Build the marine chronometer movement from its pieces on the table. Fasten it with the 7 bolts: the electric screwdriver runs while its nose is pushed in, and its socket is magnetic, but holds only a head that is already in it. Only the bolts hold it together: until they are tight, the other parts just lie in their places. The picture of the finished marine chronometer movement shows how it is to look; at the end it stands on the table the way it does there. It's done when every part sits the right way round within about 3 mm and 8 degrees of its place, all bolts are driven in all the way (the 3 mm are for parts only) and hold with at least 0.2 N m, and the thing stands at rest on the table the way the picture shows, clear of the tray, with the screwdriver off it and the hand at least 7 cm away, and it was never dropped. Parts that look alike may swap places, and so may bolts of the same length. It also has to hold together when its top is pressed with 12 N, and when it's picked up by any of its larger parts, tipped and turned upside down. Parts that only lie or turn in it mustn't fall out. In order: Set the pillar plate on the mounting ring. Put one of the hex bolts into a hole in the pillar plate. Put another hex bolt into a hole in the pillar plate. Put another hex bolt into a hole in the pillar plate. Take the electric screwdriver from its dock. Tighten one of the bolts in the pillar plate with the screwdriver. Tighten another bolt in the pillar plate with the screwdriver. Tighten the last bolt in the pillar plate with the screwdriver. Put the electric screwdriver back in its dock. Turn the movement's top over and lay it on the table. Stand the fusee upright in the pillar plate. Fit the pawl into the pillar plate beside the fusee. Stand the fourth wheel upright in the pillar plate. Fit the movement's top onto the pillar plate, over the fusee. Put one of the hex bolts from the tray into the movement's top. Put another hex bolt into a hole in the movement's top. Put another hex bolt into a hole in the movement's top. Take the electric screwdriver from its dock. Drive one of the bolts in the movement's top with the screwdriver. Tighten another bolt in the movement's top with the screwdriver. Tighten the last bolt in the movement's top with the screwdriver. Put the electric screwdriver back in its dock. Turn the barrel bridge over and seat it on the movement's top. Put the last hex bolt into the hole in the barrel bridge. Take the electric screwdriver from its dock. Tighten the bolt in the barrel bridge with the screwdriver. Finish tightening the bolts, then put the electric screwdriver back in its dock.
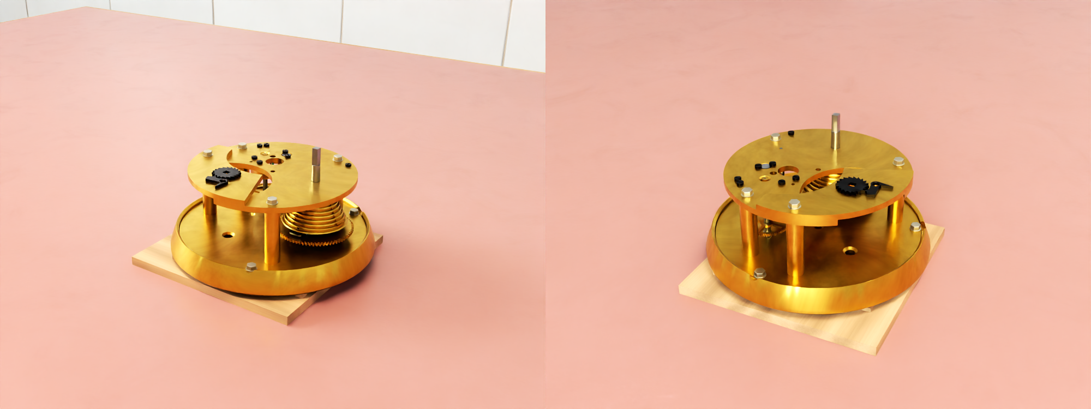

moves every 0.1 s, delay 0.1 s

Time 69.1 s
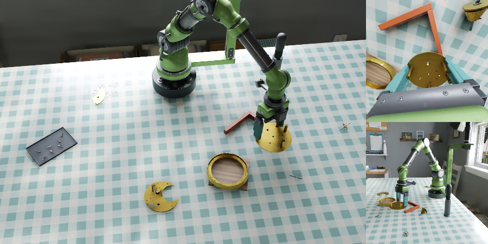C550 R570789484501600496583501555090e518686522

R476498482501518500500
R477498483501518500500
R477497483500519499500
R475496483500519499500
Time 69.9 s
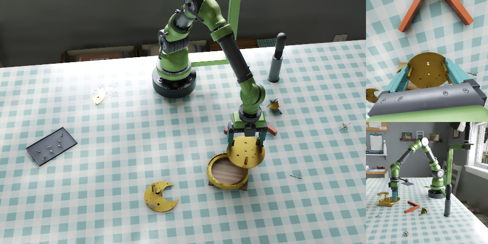C550 R547788468500600498600500498090e510684520

R475498487500518500500
R475498488500519500500
R476497488500519500500
R474497489500518500500
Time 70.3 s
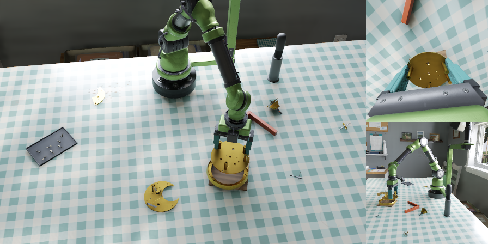C550 R537788464500600499596500473090e508684519

R475497490500517500500
R478497492500515500500
R484496493499511500500
R489497495499508500500
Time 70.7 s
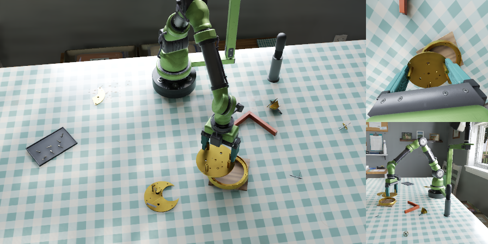C550 R527787460500600500587500451090e505683518

R494499497500505500500
R498499499
hold
hold
hold
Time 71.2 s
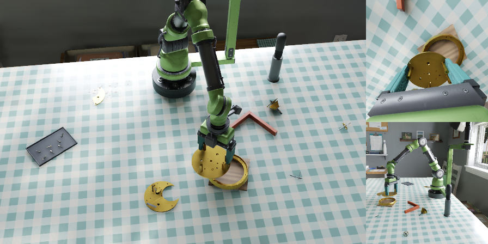C550 R525787459500600500584500446090e504683518

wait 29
R501499500
R505499499
R511500498
R518501497499499501500
R523503497
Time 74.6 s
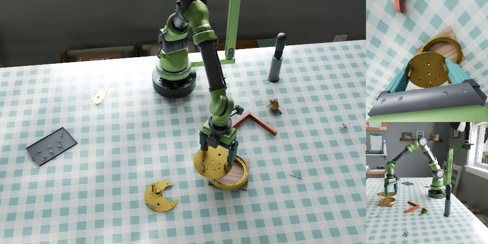C550 R527787458500600500584500446090e505684517

R524506497
R520507497499499500500
R513508498
R507508499
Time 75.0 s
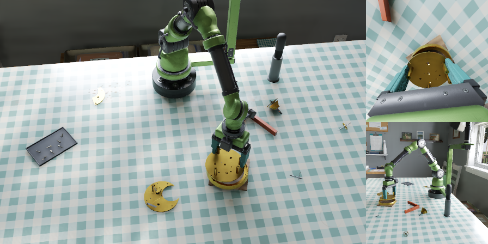C550 R538791457500600499585500447090e511688514

R502506500
R500503500
R499501500
hold
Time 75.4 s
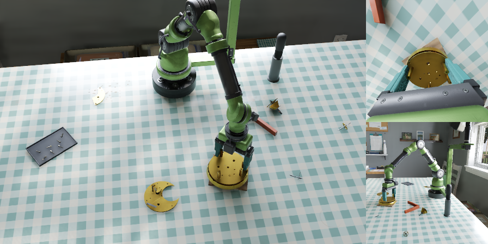C550 R539794457500600499585500447090e512689513

R500499500
hold
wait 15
R500498500501500500500
R501498501
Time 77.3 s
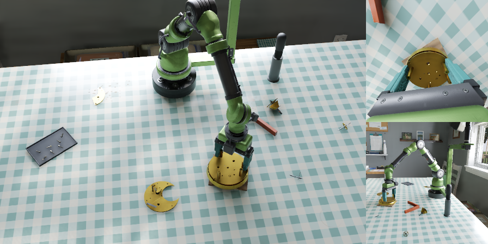C550 R539794457500600499585500447090e512689513

R501498501502500499500
R501499501503500498500
hold
R500500500
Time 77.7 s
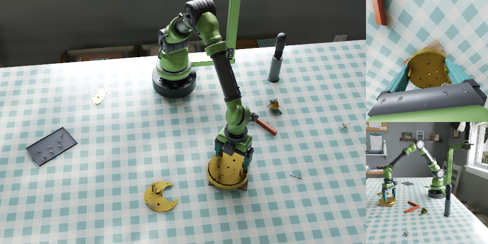C550 R539794457502600503585500448090e511689512

R500501499
R499501498
hold
R499501498
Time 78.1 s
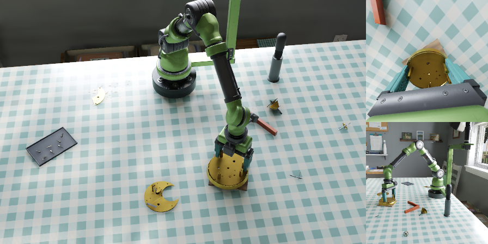C550 R539794457501600503585500448090e511690511

hold
R499501499
R499502499
R499503498499500500500
R499503498498500501500
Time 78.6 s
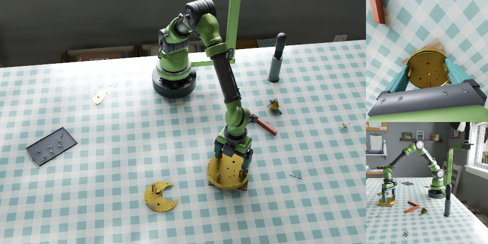C550 R539795457501600503585500448090e511690511

hold
R499502498498500501500
R499503498
R499503498498499500500
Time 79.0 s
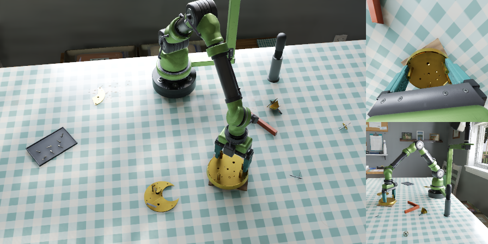C550 R539796457499600500585501447090e512690512

R499502498498499500500
hold
hold
hold
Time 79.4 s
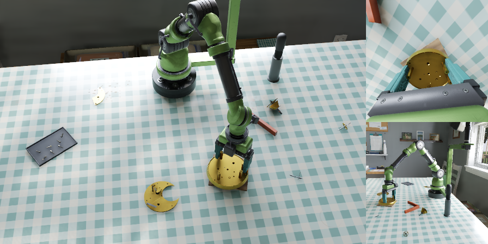C550 R539796457499600499585500447090e513690512

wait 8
R500499499
hold
hold
R501500500
R501500501
R500499501
R500499501
R499499500
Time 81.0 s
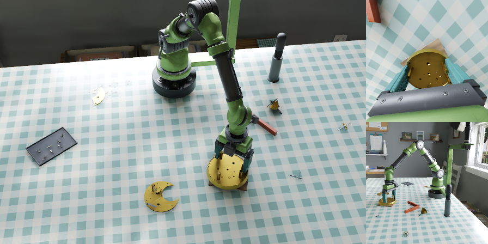C550 R539797457499600498585500447090e513690512

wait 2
R498499499
R499499499
hold
R500499499
hold
R500500499
hold
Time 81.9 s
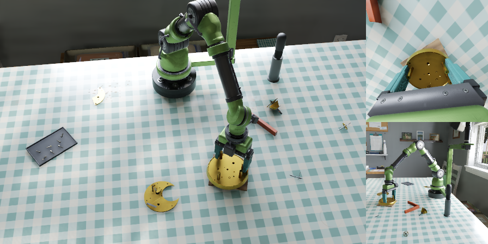C550 R539796457499600498585500447090e513690512

R500500500
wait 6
R500500500500500500509
hold
R500501500501500499514
hold
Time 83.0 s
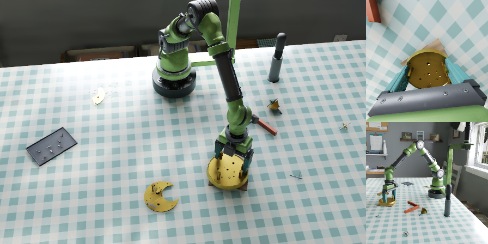C550 R539797457499600498585500447093e513690512

hold
R500498500
R500496500
R500492500
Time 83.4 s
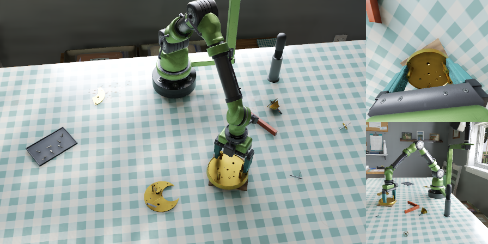C550 R539796457500600499585500447094e512690512

R499488500
R499483500
R499479500
R500480500
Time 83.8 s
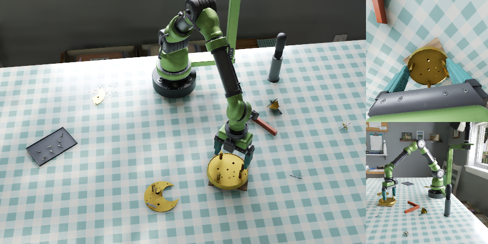C550 R538789457500600499585500447094e511687515

R500483500
R500487500
R500492500
R500496501
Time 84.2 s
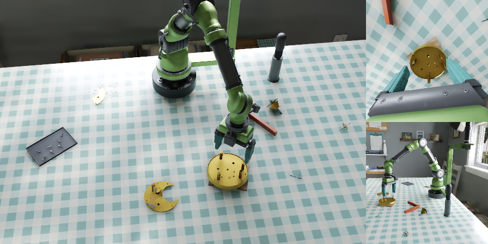C550 R538783457500600499585500447094e510685517

hold
hold
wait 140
R500500499
R495500498500498501500
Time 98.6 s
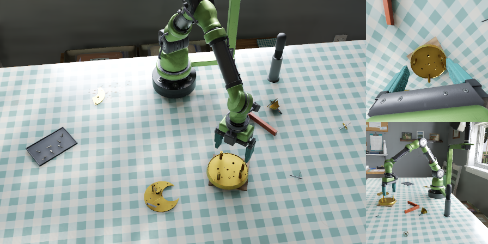C550 R538783457500600499585500447094e510685518

R489500496501496501460
R480501493501493501460
R471502491501490502460
R461502489502487503500
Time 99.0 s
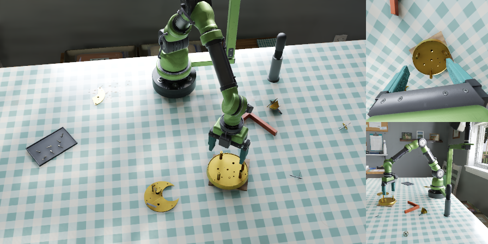C550 R532783455498600500589502454090e508685517

R454502487503485503460
R450502487503484503464
R449502489503483503500
R449502492503483503500
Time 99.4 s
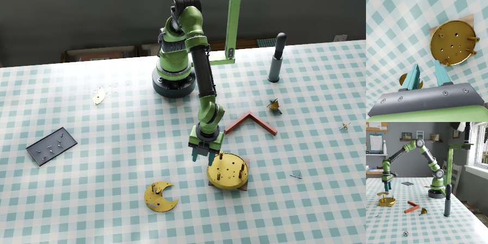C550 R509784449493600503598508479032e500686512

R449502494504484502500
R449502495504485502500e478503493
R450501496504485502500
R450501498504484503500
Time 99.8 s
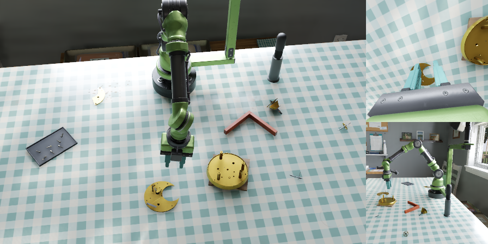C550 R489785447490599507599510500032e493687510

R450502500504484503500
R450502501504485502500
R450502502504485501500
R449501504504485501500
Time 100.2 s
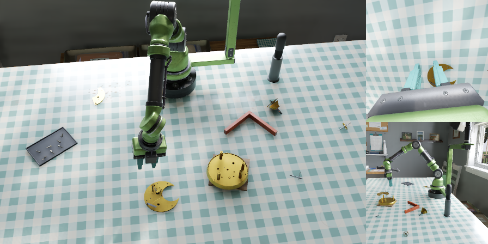C550 R468785447485598510596513524032e485689508

R449500504504485502500
R450501506505485502500
R451502509505485501500
R450503512505485501500
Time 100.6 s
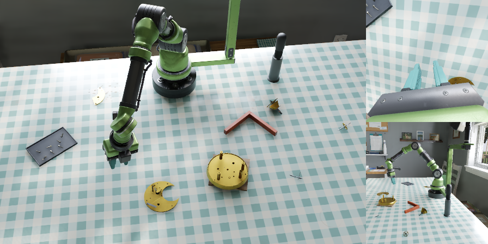C550 R443786449480597513586511549032e474692507

R450503513505485501500
R450502514505486501500
R450502516505486501500
R451502519506485501500
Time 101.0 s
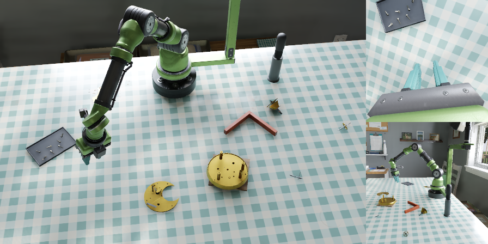C550 R423787455477596515575508565032e468694507

R453502520506486501500
R459502518505488501500
R466501515504489500500
R475500511503492500500
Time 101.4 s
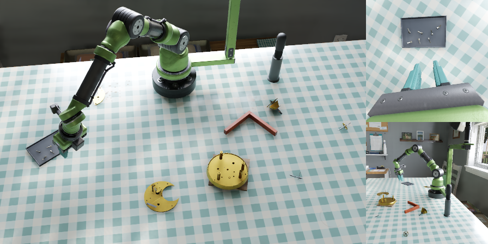C550 R403788463472594518559502581032e458697509

R484501508502495500500
R492501504
hold
R500499500500500501500
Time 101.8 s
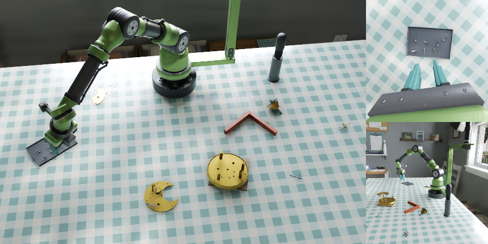C550 R398788466472594519555500583032e456697510

hold
hold
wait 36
R499501500501499501500
R498502500502499502500
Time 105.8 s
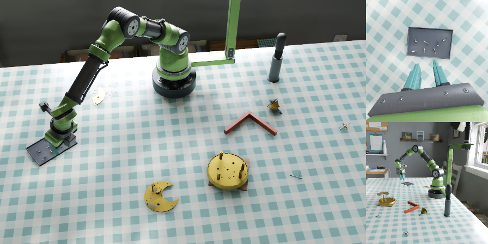C550 R398788466471594519555500583032e456697510

R495502501502498505500
R492503501503498508500
R490505502505497511500
R489507503506496513500
